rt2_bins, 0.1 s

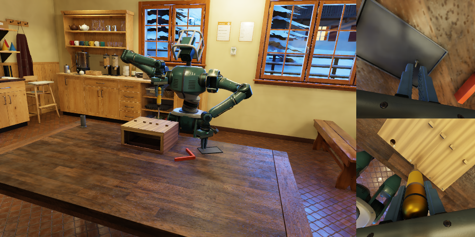R 319 -122 1092, 0 0 -100, 81 -59 0, 31. L 397 242 787, 0 0 -100, 80 -60 0, 11. Base. Camera 1799 502 1369, -92 -29 -27, -32 95 5

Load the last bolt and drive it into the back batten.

0 127 127 128 128 128 128 254 128 129 125 128 128 128 232 128 128 128
